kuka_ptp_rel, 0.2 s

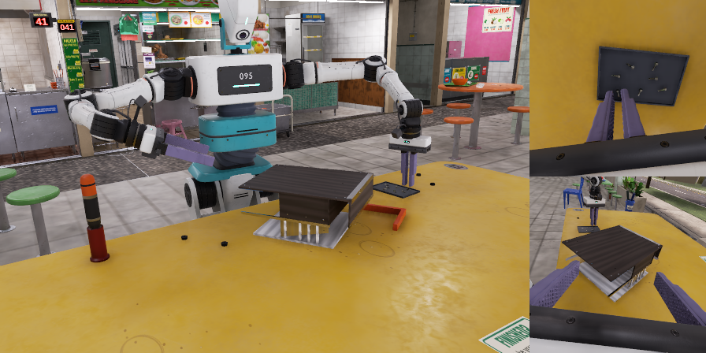R joints 59 75 -63 87 -29 67 -85, 488 -264 238, 20 91 -36, 98 -21 0, 128. L joints 100 64 -123 84 -86 69 -46, 461 466 35, -3 6 -100, -90 -43 0, 12. Torso joints 331. Base. Camera 1543 -577 500, -87 40 -29, 42 91 -4

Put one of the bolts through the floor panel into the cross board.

L: PTP_REL {A1 -1.14, A2 -1.45, A3 0.10, A4 -0.27, A5 0.05, A6 -0.89, A7 1.93}
